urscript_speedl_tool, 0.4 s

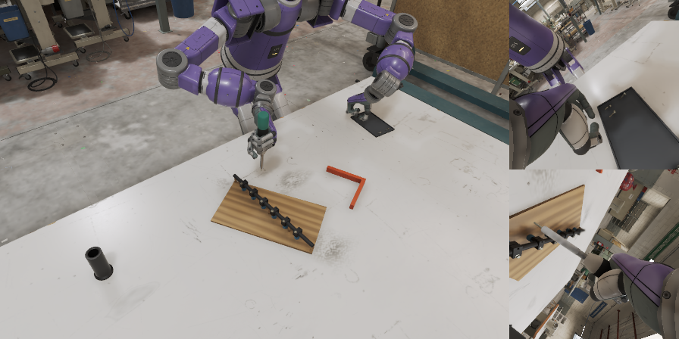R -18 642 741, -67 14 -73, 75 12 -66, 0, tips 35 64 103, 20 37 68, 5 36 68, -10 34 61. L 407 810 1135, 5 100 -7, 55 -8 -83, 3, tips 18 -34 107, 18 -60 108, 6 -44 74, -10 -40 66. Base. Camera 1596, 0 69 72, 100 -1 0

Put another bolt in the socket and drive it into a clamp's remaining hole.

speedl(in_tool([-0.014, -0.083, 0.073, 0.31, -0.20, 0.21]), a=5) # right
rq_move(255) # right
set_thumb([0.000, 0.000, 0.000]) # right
set_index([0.000, 0.000, 0.000]) # right
set_middle([0.001, 0.002, 0.000]) # right
set_ring([0.002, 0.002, 0.001]) # right
speedl(in_tool([0.047, -0.003, 0.004, 0.22, 0.02, -0.44]), a=5) # left
rq_move(248) # left
set_thumb([0.000, 0.000, 0.000]) # left
set_index([0.000, 0.000, 0.000]) # left
set_middle([0.000, 0.000, 0.000]) # left
set_ring([0.000, 0.000, 0.000]) # left
set_base([0.000, 0.000, 0.000])
